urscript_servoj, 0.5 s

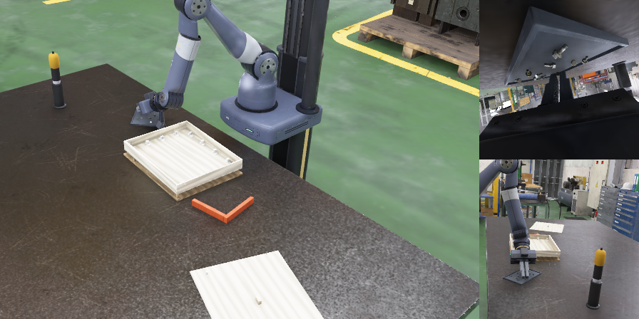R joints 15 53 110 -92 55 -21, 393 -275 20, -1 -84 -54, 100 -1 0, 6. Torso joints 430. Base. Camera 1514 1369 1062, -60 -59 -54, -73 68 5
servoj([0.2535, 0.9193, 1.9113, -1.6026, 0.9596, -0.3730])
rq_move(241)
set_torso([0.430])
set_base([0.000, 0.000, 0.0000])

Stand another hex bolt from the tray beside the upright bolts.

servoj([0.2391, 0.8376, 1.8839, -1.4380, 0.9273, -0.4635])
rq_move(246)
